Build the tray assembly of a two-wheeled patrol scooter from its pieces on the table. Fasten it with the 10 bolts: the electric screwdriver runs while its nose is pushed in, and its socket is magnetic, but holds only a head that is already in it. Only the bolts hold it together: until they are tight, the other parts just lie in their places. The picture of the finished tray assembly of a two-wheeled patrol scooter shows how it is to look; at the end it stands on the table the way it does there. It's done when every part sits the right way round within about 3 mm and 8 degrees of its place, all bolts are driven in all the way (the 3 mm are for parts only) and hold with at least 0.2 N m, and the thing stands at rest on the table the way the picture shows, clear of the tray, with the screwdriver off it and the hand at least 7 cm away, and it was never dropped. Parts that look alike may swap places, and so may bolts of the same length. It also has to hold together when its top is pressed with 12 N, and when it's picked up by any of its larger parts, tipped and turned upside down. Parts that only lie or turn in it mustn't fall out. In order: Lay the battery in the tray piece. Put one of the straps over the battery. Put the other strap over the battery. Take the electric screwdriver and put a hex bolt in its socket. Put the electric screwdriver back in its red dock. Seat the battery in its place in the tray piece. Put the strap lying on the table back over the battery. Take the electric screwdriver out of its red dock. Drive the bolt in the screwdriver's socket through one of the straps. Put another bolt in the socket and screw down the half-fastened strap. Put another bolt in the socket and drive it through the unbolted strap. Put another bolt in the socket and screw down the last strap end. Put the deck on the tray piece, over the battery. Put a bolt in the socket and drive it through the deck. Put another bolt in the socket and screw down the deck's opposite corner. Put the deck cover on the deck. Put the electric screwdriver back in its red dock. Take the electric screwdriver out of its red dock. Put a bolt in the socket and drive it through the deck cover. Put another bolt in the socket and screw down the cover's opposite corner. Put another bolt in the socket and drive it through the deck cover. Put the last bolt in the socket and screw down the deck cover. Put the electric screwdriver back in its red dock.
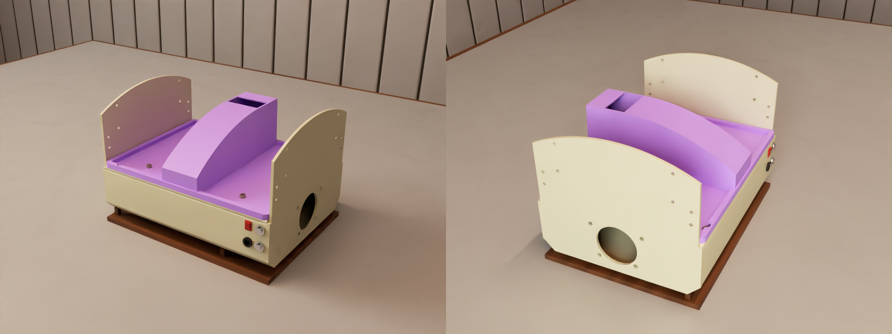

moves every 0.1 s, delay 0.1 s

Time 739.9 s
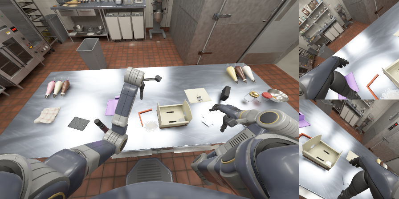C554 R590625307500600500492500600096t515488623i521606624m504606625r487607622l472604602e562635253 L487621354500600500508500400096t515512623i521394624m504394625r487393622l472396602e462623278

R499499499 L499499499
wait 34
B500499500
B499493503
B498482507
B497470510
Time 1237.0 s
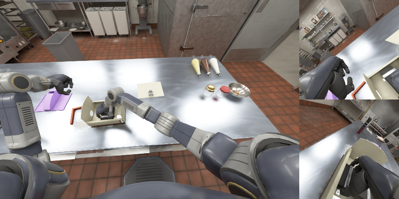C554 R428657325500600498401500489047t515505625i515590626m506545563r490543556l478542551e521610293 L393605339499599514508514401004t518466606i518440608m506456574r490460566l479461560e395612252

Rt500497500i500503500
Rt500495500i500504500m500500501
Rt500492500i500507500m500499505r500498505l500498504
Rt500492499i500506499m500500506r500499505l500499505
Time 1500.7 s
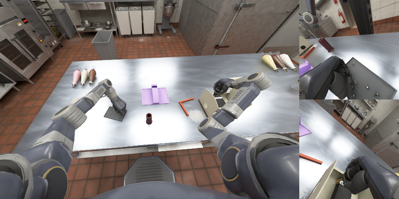C554 R618633363500600504491496600026t516528623i524568625m507571624r490543556l479542551e573618290 L443672339492598484417502556000t518464606i518442608m506457574r490459566l479461559e417599295

hold
Lt499499501i500504500
Lt500498501i500503500
hold
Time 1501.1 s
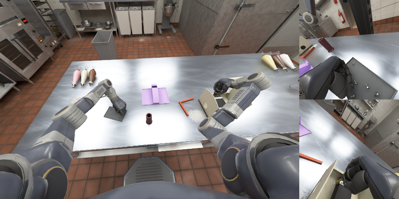C554 R618633363500600504491496600026t516528623i524568625m507571624r490543556l479542551e573618290 L443672339492598484417502556000t518462605i519447607m506457574r490459566l479461559e417599295

Li500502501
Lt500501500i500501500m500500499
Lt500499499i500502499m500500497r500500498l500499498
Lr500500497l501500497
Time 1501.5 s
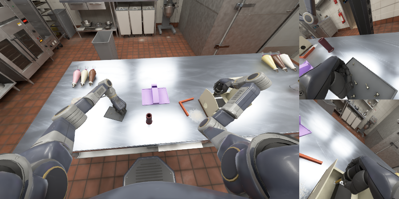C554 R618633363500600504491496600026t516528623i524568625m507571624r490543556l479542551e573618290 L443672339492598484417502556000t518462605i519448607m506457574r490459566l479461559e417600295

Lt500498500i500502499m500500497l501500497
Lm500500497r500500497l500500498
Lm500500497r500500497l500500498
Lm500500497l500500498
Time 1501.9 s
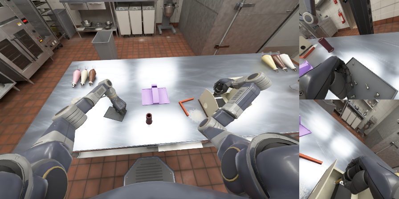C554 R618633363500600504491496600026t516528623i524568625m507571624r490543556l479542551e573618290 L444672339492598484417502556000t518462604i519448606m507456570r490459562l479461556e417600294

Rt502530488 Lm500500497r500500497l500499498
Lm500500497l500499498
Lr500499498
Lm500499498l500499499
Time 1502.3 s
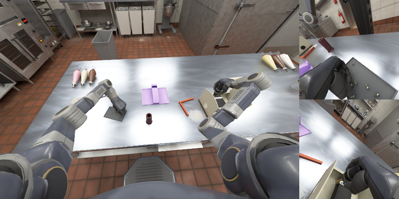C554 R618633363500600504491496600026t515528623i524568625m507571624r490543556l479542551e573618290 L444672339492598484417502556000t518462604i519448606m507456565r490459558l479460553e417600294

Lr500499499
Lr499499499
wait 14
L499501498
L499497498
L499493498t500498500
L499490498
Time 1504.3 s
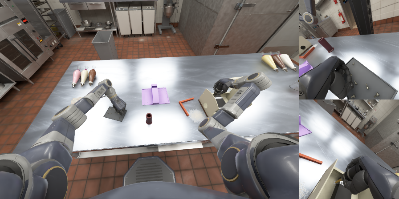C554 R618633363500600504491496600026t515528623i524568625m507571624r490543556l479542551e573618289 L444671339492598484417502556000t518462605i519448607m507455565r489458558l478459552e416599294

L499491498t500497499i500503499
hold
hold
hold
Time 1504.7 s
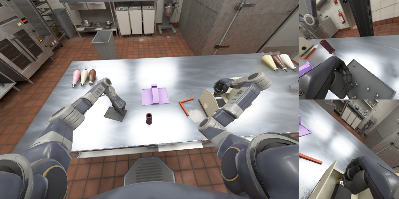C554 R618633363500600504491496600026t515528623i524568625m507571624r490543556l479542551e573618290 L443669339492598484417502556000t518462605i519449607m507455564r489458558l478459552e415599293

Li501503498
R499498499 L500499498
hold
hold
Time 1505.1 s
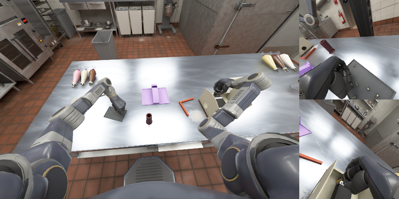C554 R618633363500600504491496600026t515528623i524568625m507571624r490543556l479542551e573618289 L444669339492598484417502556000t518461605i520449607m507455564r489458558l478459552e415599293

hold
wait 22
Lt501497499
hold
hold
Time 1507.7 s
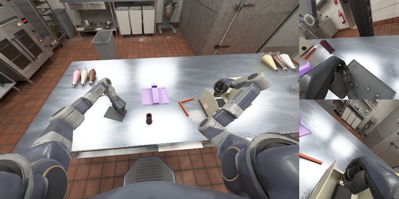C554 R618633363500600504491496600026t515528623i524568625m507571624r490543556l479542551e573618290 L444669339492598484417502556000t518461606i520449607m507455564r489458558l478459552e415599293

hold
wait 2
R498492499 L500497500499496501500
R496481501 L501494502497488502500
R493468503 L501491503495479503500e496497499
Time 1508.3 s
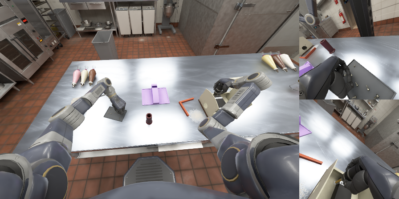C554 R617631363500600504492496600026t515528623i524568625m507571624r490543556l479542551e574617291 L444668339491598482414502552000t518461606i520449607m507455564r489458558l478459552e415599293

R491458504 L500489505492471503500
R490452504 L500488507491467503500
R490452503 L500487506490466502500
R488453504 L500487506490466500500e485505487
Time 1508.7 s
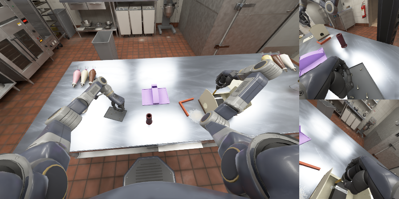C554 R614613365500600504492496600026t515528623i524568625m507571624r490543556l479542551e576610298 L445663341498594467400501509000t518461606i520449607m507455564r489458558l478459552e411600289

R485454505 L500487505490466499500
R477459507500500501500 L500487505490466497500i500503499
R467468508 L500487506491466496500
R460479508 L500487506490466495500e489512475
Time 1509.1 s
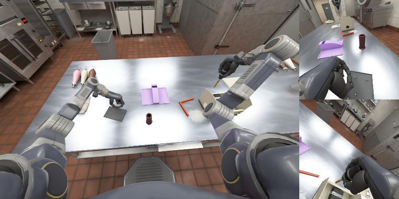C554 R605595369500600504492496600026t515528623i524568625m507571624r490543556l479542551e575601305 L446657344522588457410501457000t518461606i519449608m507455564r489458558l478459552e404605280

R457489507 L501487505490467493500
R455495507 L504487505490467490500
R455496508501500501500 L507487506491468488500
R455496508 L511486507491469485500e504520473
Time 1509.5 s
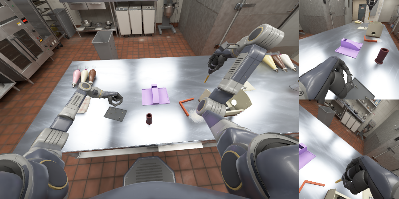C554 R586591372500600504492496600026t515528623i524568625m507571624r490543556l479542551e566602307 L448651347553577464443501418000t518462606i519449608m507455564r489458558l478459552e402613267

R453497508 L516486509492471481500
R452499506500499501500 L521487510493474478500
R453500503 L526488511494477474500
R454500500501500501500 L530489512496480471500
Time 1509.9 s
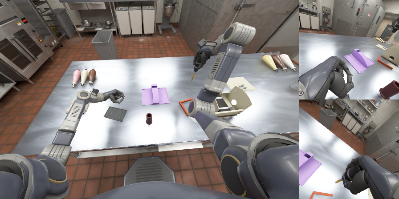C554 R565591376498600504491496599026t515528623i524568625m507571624r490543556l479542551e556604307 L458644353585551485482501402000t518462606i519449608m507455564r489458558l478459552e410623256

R455498499 L534490513499482470500
R455497498 L535490514501482470500e536518490
R453498497 L535491514502483471500
R452500497501500501500 L532491513504485474500t500497498
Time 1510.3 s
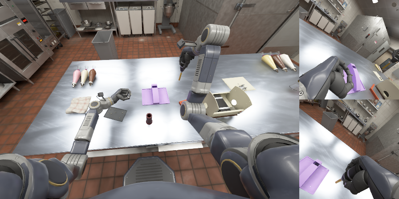C554 R544591376498600505491495599026t515528623i524568625m507571624r490543556l479542551e547605306 L473638361599507511511501401000t518461606i519449608m507455564r489458558l478459552e426632251

R451501497 L528491509504487479500
R452501497 L520489505503491486500t500496498
R453499498 L511488502502496493500
R452498498 L504490500
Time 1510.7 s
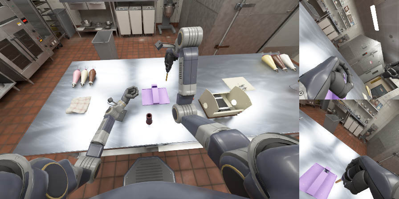C554 R522592375497600506491494599026t515528623i524568625m507571624r490543556l479542551e537605305 L483632366594480526527500404000t518461606i519449608m507455564r489458558l478459552e435634251

R452499496501500501500 L501495499
R454499494 L500498499500499500500
R456499493 Li500503498
R457501489
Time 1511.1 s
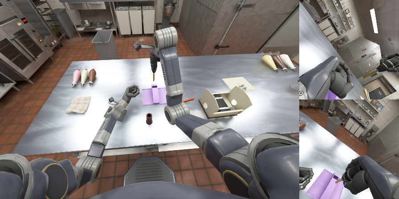C554 R501592373496600506491493599026t515528623i524568625m507571624r490543556l479542551e528603303 L483631366594479527528500404000t518461606i519449608m507455564r489458558l478459552e436634250

R459503482501500501500
R466503477
R476504477
R487503484
